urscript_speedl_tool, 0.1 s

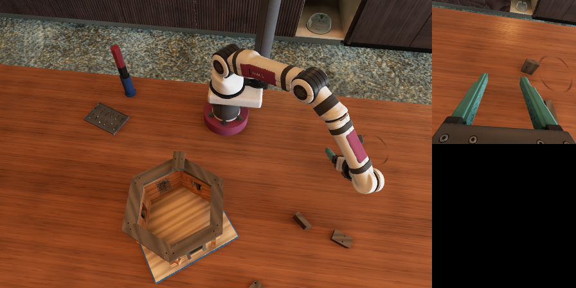R 407 845 500, 10 66 74, 99 -3 -11, 58. Camera 936, 0 85 53, 100 0 0

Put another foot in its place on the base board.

speedl(in_tool([0.002, 0.139, 0.120, -0.39, 0.08, 0.43]), a=5)
rq_move(69)
